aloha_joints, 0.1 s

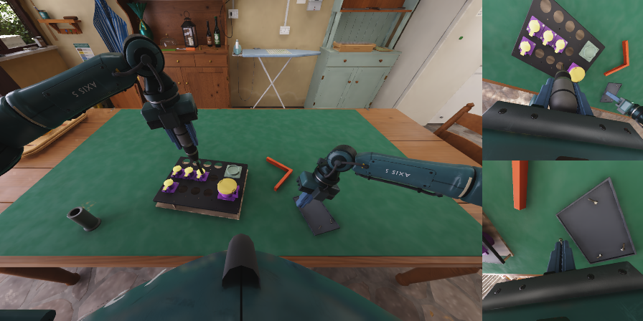R joints 74 57 -95 106 -88 65 52, 407 -206 47, -8 29 -95, -12 -95 -28, 2. L joints 88 41 -71 101 -86 99 -108, 466 150 265, 5 -13 -99, 19 -97 14, 35. Torso joints 366. Base. Head 0 44. Camera 111 0 538, 72 0 -70, 0 -100 0
[1.541, 0.710, -1.247, 1.763, -1.506, 1.735, -1.893, 0.32, 1.287, 0.998, -1.652, 1.852, -1.541, 1.134, 0.907, 0.02, 0.366, 0.000, 0.000, 0.000, 0.001, 0.769]

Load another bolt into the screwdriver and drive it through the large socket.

[1.527, 0.649, -1.225, 1.853, -1.496, 1.681, -1.770, 0.23, 1.260, 1.025, -1.625, 1.858, -1.492, 1.107, 0.625, 0.00, 0.366, 0.000, 0.000, 0.000, 0.001, 0.768]
